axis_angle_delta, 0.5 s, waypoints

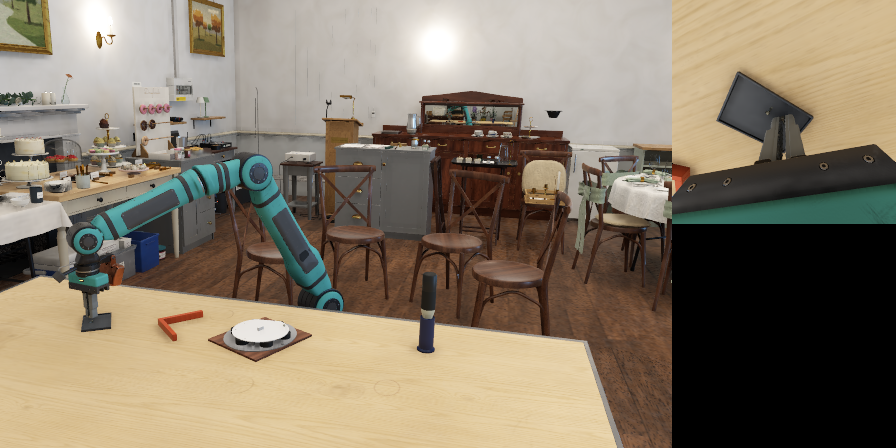R 418 -734 24, 0 1 -100, -57 -82 -1, 6. Base. Camera 2099 -322 671, -96 17 -23, 18 98 2

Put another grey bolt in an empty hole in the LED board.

position: -0.3 0.1 0.3; rotation: 0.00 -0.01 1.00 21.9; gripper: 0.4
